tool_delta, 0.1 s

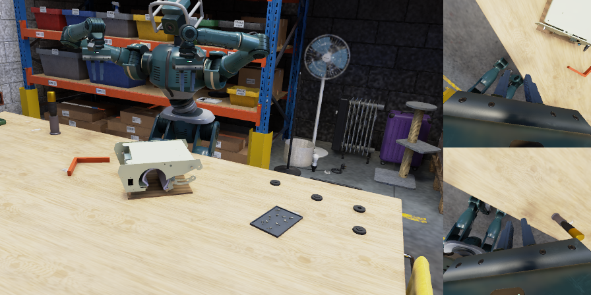R -505 288 1551, 0 100 0, -95 0 -32, 18. L -120 289 1439, 1 100 1, -92 1 -40, 30. Base. Camera 579, 2 35 94, 100 -6 0

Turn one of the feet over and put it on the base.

R500500500500500500500 L500500500500500500500 B504520497
